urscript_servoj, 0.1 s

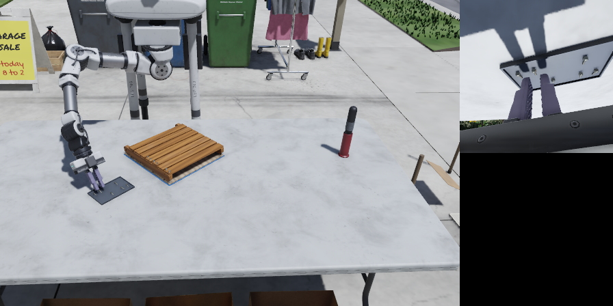R joints 72 107 -120 94 -42 33 128, 791 -196 790, 42 39 -82, -68 74 0, 13. Torso joints 573. Base. Camera 2018 202 1727, -84 6 -54, 6 100 2
servoj([1.2521, 1.8644, -2.0879, 1.6387, -0.7269, 0.5738, 2.2413])
rq_move(225)
set_torso([0.573])
set_base([0.000, 0.000, 0.0000])

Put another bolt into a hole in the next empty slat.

servoj([1.2536, 1.8603, -2.0896, 1.6367, -0.7280, 0.5735, 2.2373])
set_base([0.000, 0.000, 0.0001])
